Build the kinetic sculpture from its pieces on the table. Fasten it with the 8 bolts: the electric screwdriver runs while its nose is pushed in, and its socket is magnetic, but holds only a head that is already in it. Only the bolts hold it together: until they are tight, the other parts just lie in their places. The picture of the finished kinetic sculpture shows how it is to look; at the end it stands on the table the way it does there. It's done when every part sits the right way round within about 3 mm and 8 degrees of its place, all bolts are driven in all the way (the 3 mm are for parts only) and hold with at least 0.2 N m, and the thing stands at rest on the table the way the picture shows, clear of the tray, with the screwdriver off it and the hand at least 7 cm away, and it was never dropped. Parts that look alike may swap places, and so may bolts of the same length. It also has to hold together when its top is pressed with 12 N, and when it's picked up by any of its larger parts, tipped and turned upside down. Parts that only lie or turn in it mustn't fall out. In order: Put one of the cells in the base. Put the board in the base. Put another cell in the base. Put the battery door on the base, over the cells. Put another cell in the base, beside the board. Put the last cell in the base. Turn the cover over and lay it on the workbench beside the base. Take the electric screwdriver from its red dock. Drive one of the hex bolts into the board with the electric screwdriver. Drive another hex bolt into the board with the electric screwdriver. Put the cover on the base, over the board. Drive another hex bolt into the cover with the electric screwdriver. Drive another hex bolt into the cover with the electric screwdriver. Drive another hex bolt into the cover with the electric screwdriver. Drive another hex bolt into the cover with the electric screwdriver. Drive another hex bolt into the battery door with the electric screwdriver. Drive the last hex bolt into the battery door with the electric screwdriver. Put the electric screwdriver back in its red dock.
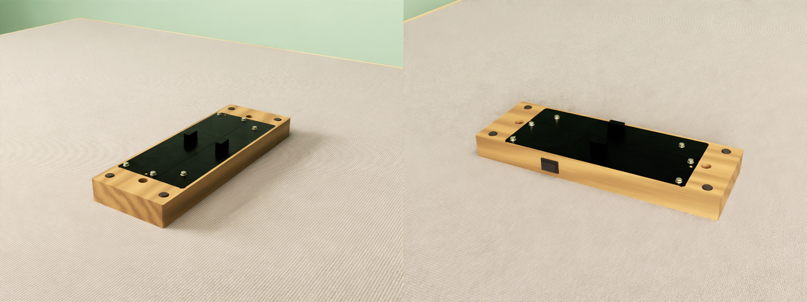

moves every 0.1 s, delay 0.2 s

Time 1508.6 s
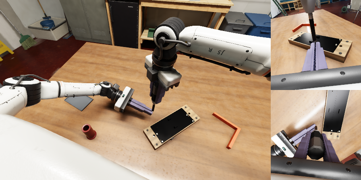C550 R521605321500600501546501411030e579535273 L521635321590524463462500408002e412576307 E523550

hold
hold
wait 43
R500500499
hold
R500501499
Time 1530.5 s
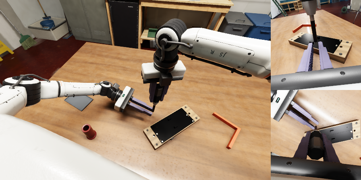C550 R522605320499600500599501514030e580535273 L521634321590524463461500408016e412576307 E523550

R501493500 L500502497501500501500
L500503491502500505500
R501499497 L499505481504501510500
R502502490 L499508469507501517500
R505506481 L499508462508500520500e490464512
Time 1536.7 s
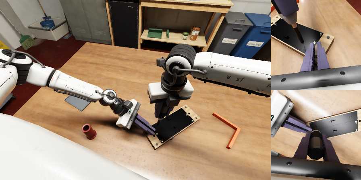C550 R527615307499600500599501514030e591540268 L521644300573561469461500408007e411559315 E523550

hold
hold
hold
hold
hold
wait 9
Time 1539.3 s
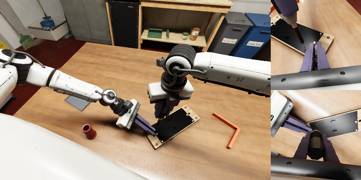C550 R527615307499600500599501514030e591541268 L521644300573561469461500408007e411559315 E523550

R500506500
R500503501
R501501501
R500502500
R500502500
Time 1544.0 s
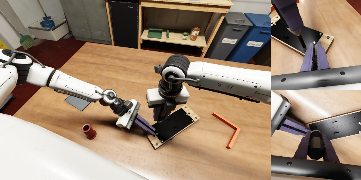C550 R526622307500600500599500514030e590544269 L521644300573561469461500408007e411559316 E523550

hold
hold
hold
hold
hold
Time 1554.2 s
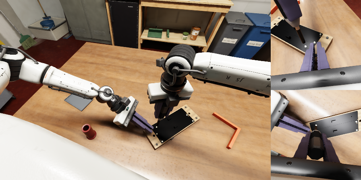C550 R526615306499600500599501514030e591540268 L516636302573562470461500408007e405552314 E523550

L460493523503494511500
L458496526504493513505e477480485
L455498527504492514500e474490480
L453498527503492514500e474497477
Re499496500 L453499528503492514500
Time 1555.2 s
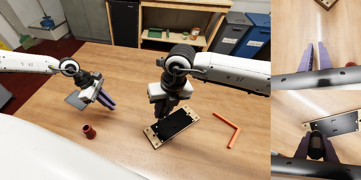C550 R526614307499600500599501514030e591540268 L469631330543590495488500401015e382537296 E523550

L453503527500489512500
L454504526500489511504
L455504526500489511500
L455503528499488510500
L455503528499488510500e504496505
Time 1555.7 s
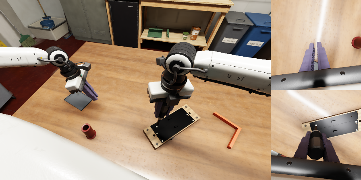C550 R527613306499600500599501514030e591540268 L443632344523597502508500400009e379537292 E523550

L454503527499488510500
L453504526498488509500
L453506523498488509500
L460510519498489508500
L469515515499492506500
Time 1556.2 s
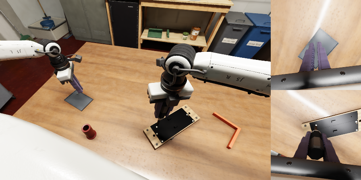C550 R527614306499600500599501514030e591540268 L418635358506600501531499405009e382537296 E523550

L480520510499495504500
L489523506
L496521503
L499516501
L501509500
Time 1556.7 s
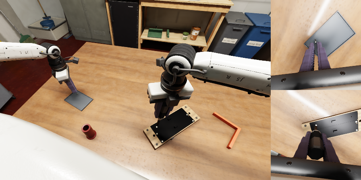C550 R526614306499600500599501514030e591540268 L408645363500600499539499408009e387540301 E523550

L500504500
hold
hold
hold
hold
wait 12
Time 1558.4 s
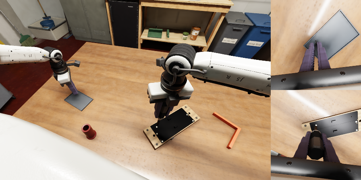C550 R526614306499600500599501514030e591540268 L408648363500600500539500408009e387541302 E523550

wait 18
L500501500500499500500
L500506499500498500500
L500510499500497500500
L499510499
L500507500
hold
L500501500
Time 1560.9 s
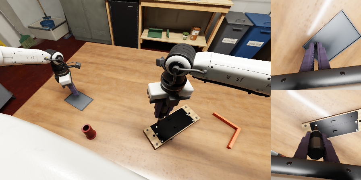C550 R526614306499600500599501514030e591540268 L408651363500600500542500409009e389542303 E523550

L500500500500499500497
hold
hold
L500500500500501500505
L500500500500501500505
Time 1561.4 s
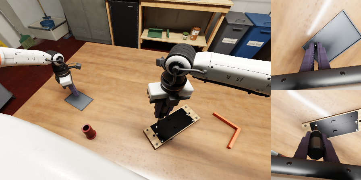C550 R526614306499600500599501514030e591540268 L408652363500600500542500409008e389542303 E523550

hold
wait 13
L500497500
L500492499
L498491494
L495494487
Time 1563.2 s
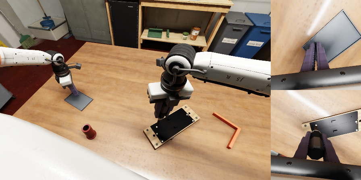C550 R526614306499600500599501514030e591540268 L408651363500600500542500409006e388542303 E523550

L494499487
L496504491
L498507495
L499508498500500500515
L499506499501500500505
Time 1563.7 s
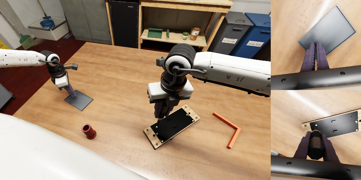C550 R527614306499600500599501514030e591540268 L406650358500600500542500409006e384541299 E523550

hold
L500500500
L500500500499500500495
hold
hold
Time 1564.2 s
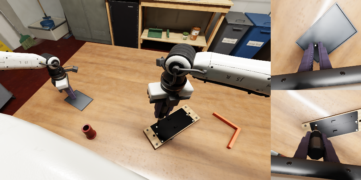C550 R526614306499600500599501514030e591540268 L406652357500600500542500409011e384542299 E523550

hold
hold
L500500500500500500495
hold
hold
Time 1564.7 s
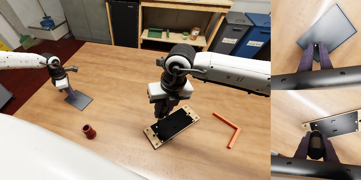C550 R526614306499600500599501514030e591540268 L406652358500600500542500409016e385542299 E523550

hold
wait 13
L500494500
L500487500501499500497
L501488501500487500506
L501494501500472500500
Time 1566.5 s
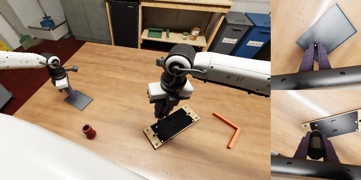C550 R526614306499600500599501514030e591540268 L406650358500600500542500409011e383541298 E523550

L502498501500463500500
L502499500500460500500
L502499500500459500500
L502499500500458500500
L502500501500458500500
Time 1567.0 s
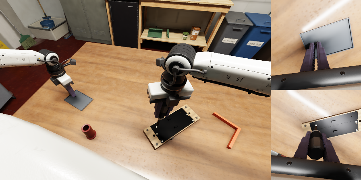C550 R526614306499600500599501514030e591540268 L407647358500600500585500447007e383541298 E523550

L502500501500458500500
L503499502500458500500
L503499501500458500500
L502499501500458500500
L501500501500458500500
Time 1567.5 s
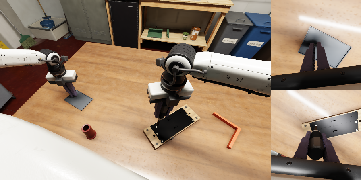C550 R526614306499600500599501514030e591540268 L408647359501600500597499523007e384541298 E523550

L502500501500457500500
L502500500500457500500
L502500500500458500500e502497503
L501500500500458500500
L502500501500458500500
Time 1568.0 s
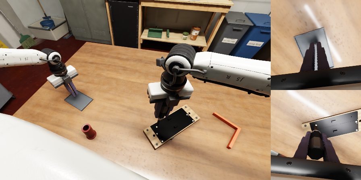C550 R526614306499600500599501514030e591540268 L409647359501600500551499586007e384541299 E523550

L502501501500458500500
L502500501500461500500
L502500501500465500500
L501502500500475500500
L500503500500485500500
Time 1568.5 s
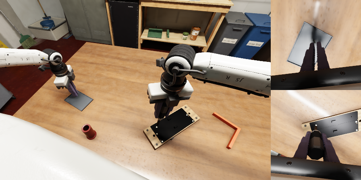C550 R526615306499600500599501514030e591540268 L410648359500600501478499597007e385541299 E523550

L500502500500493500500
hold
hold
L500500500500500500500
hold
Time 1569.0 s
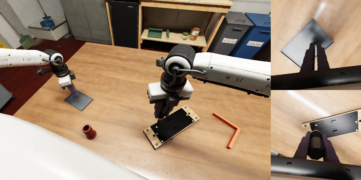C550 R526615306499600500599501514030e591540268 L410649359500600501458499591007e385542300 E523550

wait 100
L500502500
L499506499500501500500
L499509499500502500500
L500509500
L501506500
hold
hold
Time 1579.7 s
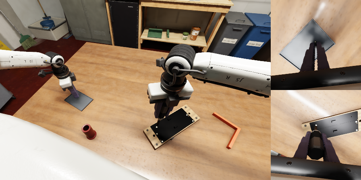C550 R526615306499600500599501514030e591540268 L410652359500600501460500592007e386543301 E523550

L500500500500500500493
hold
hold
hold
hold
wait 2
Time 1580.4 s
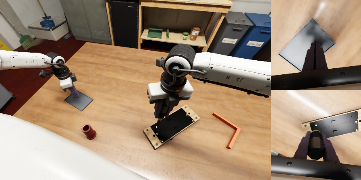C550 R526615306499600500599501514030e591540268 L410652359500600501460499592002e386543301 E523550

hold
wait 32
R499493500 L500496499
R499486500 L500489499
R501479510500497500500 L503477499500504500500
R504475524500494499500 L507468499499511501500
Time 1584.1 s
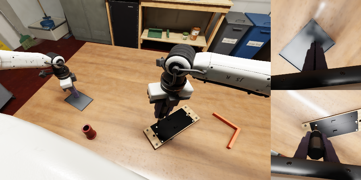C550 R526613306499600500599501514030e591539268 L410651359500600501460500592002e385542300 E523550

R505476532500492500500 L513473497499523502500e498490498
R506480533501491500500 L520486494499534504500
R506486526501492500500 L524495493500540504500
R505491518501495500500 L525498494500541504500
R502494510501497500500 L525499495501541504500
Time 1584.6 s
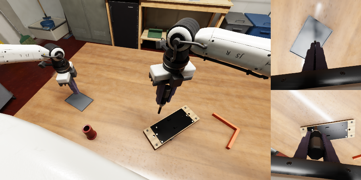C550 R529603320499600499596501526030e585535271 L417641357496600501499499600002e385540299 E523550

L526500494501542504500e507496507
R500499500e500501500 L527500494502542503500
L528500494503541502500e505497505
L526499494503541502500
L527497496504542502500
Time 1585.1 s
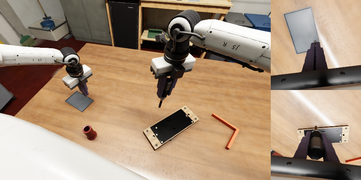C550 R530602324499600500595501530030e584534272 L431641354492599509571499571002e388540302 E523550

L527499494504542502500
L529497495504541500500
L529496493504541499500
L529497492505542499500
L532497492506541498500
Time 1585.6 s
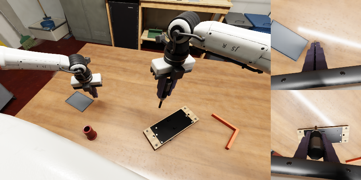C550 R530603324499600500595501530030e584535272 L446641351501598520600499500002e388540303 E523550

L535497493507541496500
L540496491509541494500
L544497489510540491500
L548499487510538487500
L551500486509537484500
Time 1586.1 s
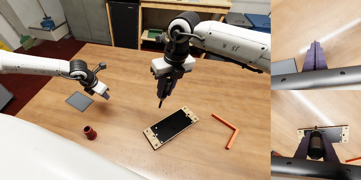C550 R530603324499600500595501530030e584535272 L466639346525594524571500430002e388542302 E523550

L546500486507531483500e508503508
L539499489505523484500
L534497492504518485500e506515504
L534498491503517485500e504527501
L535500489502516484500
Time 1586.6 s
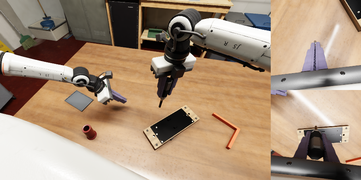C550 R530601323499600500595501530030e584534271 L490637339560579512522499402002e391544305 E523550

L536499489502516483500
L538498487501517482500
L543498482499519478500
L546498480497520475500
L545498482496519476500
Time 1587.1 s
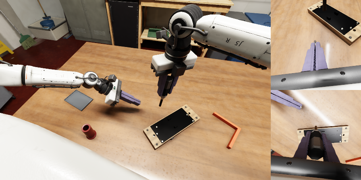C550 R530599324499600500595501530030e584533272 L510635333582556491490499401002e399565306 E523550

L537498485496516481500
L524500490497510489500
L511502495498505495500
L504502498
hold
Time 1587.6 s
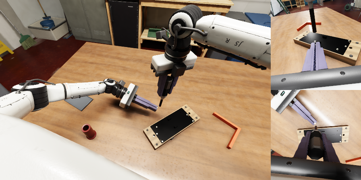C550 R530600324499600500595501530030e583533271 L528635325590525464462500407002e418583306 E523550

hold
hold
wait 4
L499500500500501500500
hold
hold
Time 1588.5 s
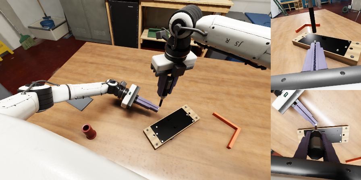C550 R530600324499600500595501530030e584533271 L529635325590524463462500408002e419583306 E523550

hold
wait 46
R500503501
R499509501
R498512502
R497512502
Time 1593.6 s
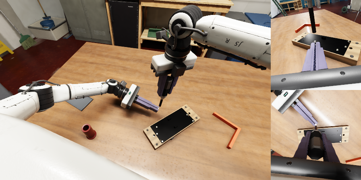C550 R530601324499600500595501530030e583534272 L529635325589524462461500408002e419583306 E523550

R498509501
R499505500 L500499500
R500502500
R501502500
hold
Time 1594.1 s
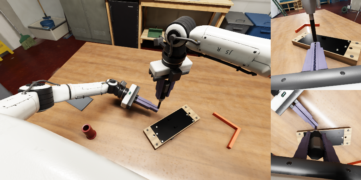C550 R529606324499600500595501530030e582537272 L529635325589524462461499408002e419583306 E523550

L501498500500500499500
hold
L500498500
hold
hold
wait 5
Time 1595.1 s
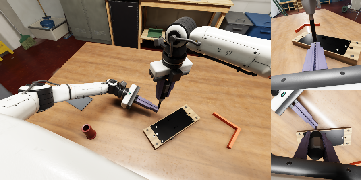C550 R529606324499600500595501530030e583537272 L529635325589524462461500408002e419583306 E523550

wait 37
R501502499500504500500
R501502499500510500500
R501501500500517499500
R500501500500522499500
R499501500500525500500
R500501500500527500500
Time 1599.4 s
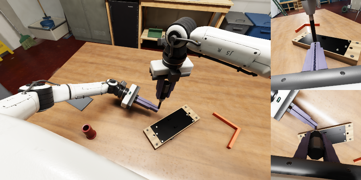C550 R529606324500600500600500508030e583537272 L529635325589524462461500408001e419583306 E523550

R500501500500527500500
R500501500500527500500
R499501501500527500500
R499501501500526500500
R499501501500526500500
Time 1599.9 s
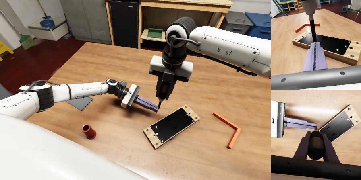C550 R529606324499600500591501459030e582537272 L529635325589524462461500408002e419583306 E523550

R500502501500527500500
R500502501500527500500
R500501500501526499500
R499501500501522499500
R499501501500517500500
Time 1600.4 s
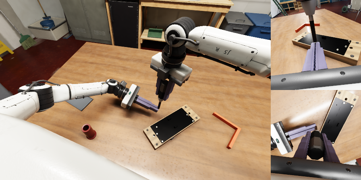C550 R528606325500600500561500421030e582537272 L529635325589524462461500408001e419583306 E523550

R500501501500511500500
hold
R500501500501498500500
R500501499501492500500
R499501499501488500500
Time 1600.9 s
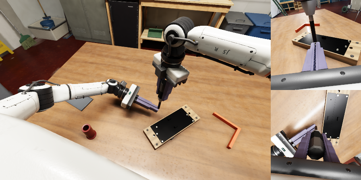C550 R528606325500600500547500412030e581536273 L529635325589524462461500408002e419583306 E523550

R499501500500488500500
R500501500500492500500
hold
R500501500
R500501500500499500500
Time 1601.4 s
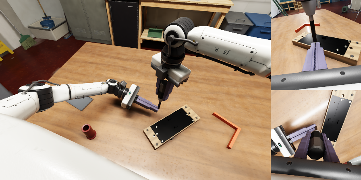C550 R528607325500600500560500420030e582536272 L529635325589524462461500408001e419583306 E523550

hold
hold
hold
hold
hold
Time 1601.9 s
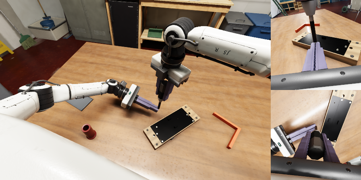C550 R528607325500600500560500420030e582536272 L529635325589524462461500408001e419583306 E523550

hold
hold
hold
hold
hold
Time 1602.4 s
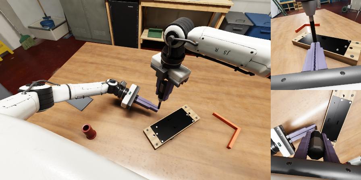C550 R528607325500600500560500420030e582537272 L529635325589524462461500408001e419583306 E523550

hold
hold
hold
hold
hold
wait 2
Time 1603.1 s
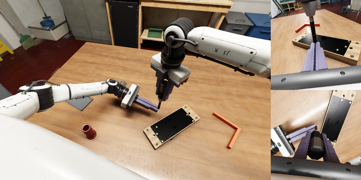C550 R528607325500600500560500420030e582537272 L529635325589524462461500408002e419583306 E523550

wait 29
R499499500
R499498500
R498499500
R498501500500499501500
R499501500500493501500
R499500500500485501500
R499500500500479501500
